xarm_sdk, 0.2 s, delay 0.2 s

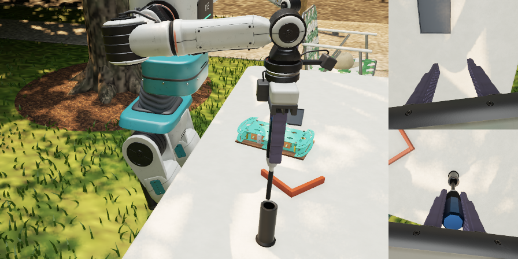R 420 -508 247, 0 0 -100, 18 -98 0, 28. L 398 330 148, 0 0 -100, -100 -10 0, 60. Base. Camera 441 -1195 658, -24 85 -47, 96 27 -1
right.set_servo_cartesian([420.1, -508.3, 246.8, -179.8, -0.3, 10.5])
right.set_gripper_position(184)
left.set_servo_cartesian([398.3, 330.4, 147.9, -179.9, 0.1, -84.4])
left.set_gripper_position(395)
base.move(0.0, 0.0, 0.0)

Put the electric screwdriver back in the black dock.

right.set_servo_cartesian([423.8, -509.3, 196.7, -180.1, -0.7, 10.5])
right.set_gripper_position(118)
left.set_servo_cartesian([398.3, 330.6, 147.8, -179.9, 0.1, -84.4])
